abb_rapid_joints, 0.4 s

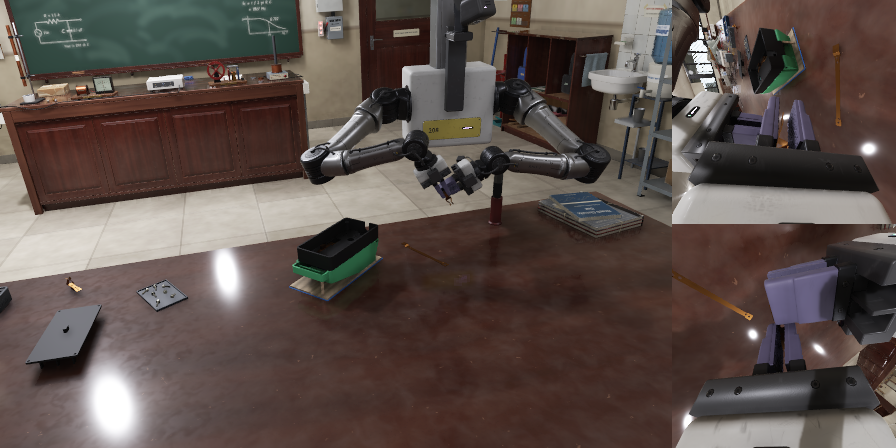R joints 61 45 -63 123 85 -77 -109, 429 -108 216, 1 50 -87, 0 87 50, 7. L joints 60 28 -78 120 71 -40 -95, 385 -93 206, 0 -87 -49, 2 49 -87, 15. Torso joints 313. Base. Camera 1873 -471 779, -91 2 -41, 5 100 -6
T_ROB_R: MoveAbsJ [61.1,45.4,-62.6,122.9,85.0,-77.1,-108.9], vmax, fine, tool0;
T_ROB_R: g_MoveTo 7.1;
T_ROB_L: MoveAbsJ [60.1,27.5,-78.0,119.7,70.6,-39.8,-95.4], vmax, fine, tool0;
T_ROB_L: g_MoveTo 14.8;
Set_torso [312.9];
Set_base [0.0,0.0,0.0];

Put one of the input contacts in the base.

T_ROB_R: MoveAbsJ [61.2,45.4,-62.6,122.9,85.0,-77.3,-108.6], vmax, fine, tool0;
T_ROB_R: g_MoveTo 0.0;
T_ROB_L: MoveAbsJ [61.8,32.9,-76.5,123.4,75.7,-40.1,-97.6], vmax, fine, tool0;
Set_base [0.2,0.0,0.0];
